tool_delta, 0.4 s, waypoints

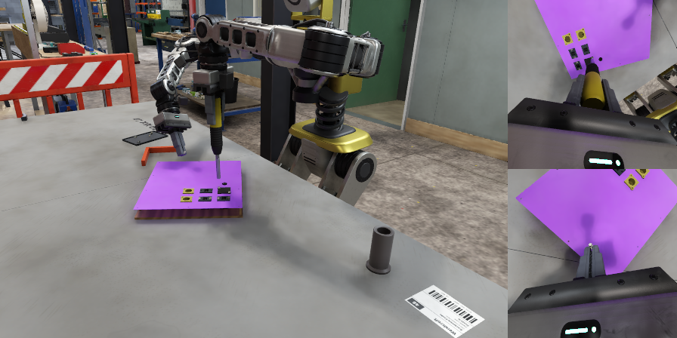R -222 416 1116, 31 81 -50, -55 -27 -79, 2. L -94 258 935, 0 100 0, 45 0 89, 30. Base. Camera 485, 0 39 92, 100 0 0

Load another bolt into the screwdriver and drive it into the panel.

R576547552497527510498 L500500499500500500490 B500500500
